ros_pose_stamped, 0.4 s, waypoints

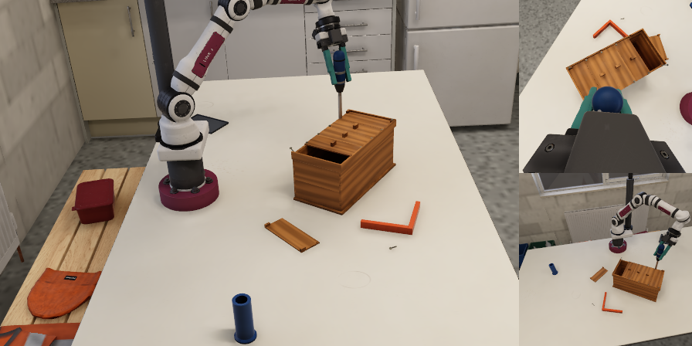R 447 155 274, 19 -46 -87, -93 -37 -1, 33. Camera 363 -1603 975, -8 87 -49, 100 5 -8
pose: {position: {x: 0.4469, y: 0.1555, z: 0.2744}, orientation: {x: 0.800, y: -0.542, z: 0.215, w: 0.142}}
gripper: {position: 0.0332}

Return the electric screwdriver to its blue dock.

pose: {position: {x: 0.4469, y: 0.1549, z: 0.2826}, orientation: {x: 0.802, y: -0.539, z: 0.215, w: 0.142}}
gripper: {position: 0.0000}
